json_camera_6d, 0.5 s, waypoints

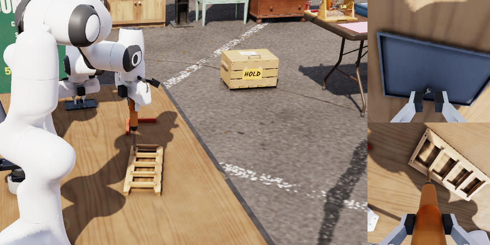R -182 -63 1761, -1 90 44, 56 37 -74, 34. L -491 -101 2291, -2 90 44, 87 -20 46, 14. Camera 940, 2 -90 -43
{"right": {"position": [-0.182, -0.063, 1.761], "rotation": [0.826, -0.235, 0.513, 0.564, 0.368, -0.739], "gripper": 0.034}, "left": {"position": [-0.491, -0.101, 2.291], "rotation": [-0.498, -0.387, 0.776, 0.867, -0.201, 0.456], "gripper": 0.014}}

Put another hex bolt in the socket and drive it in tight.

{"right": {"position": [-0.182, -0.054, 1.765], "rotation": [0.823, -0.237, 0.516, 0.568, 0.367, -0.737], "gripper": 0.000}, "left": {"position": [-0.491, -0.102, 2.290], "rotation": [-0.497, -0.387, 0.777, 0.867, -0.201, 0.455], "gripper": 0.014}}
